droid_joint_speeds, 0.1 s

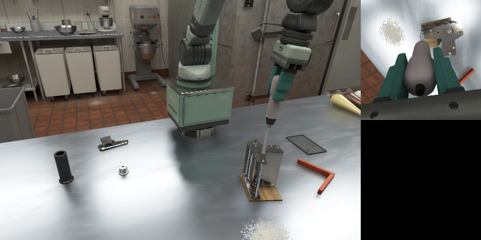R joints 4 29 11 84 -13 71 -59, 511 -26 370, -5 -13 -99, -94 34 1, 35. Camera 975 -466 579, -84 32 -44, 35 94 1

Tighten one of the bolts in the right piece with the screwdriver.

[-0.02, 0.04, 0.02, 0.05, -0.01, -0.11, 0.00, 1.00]
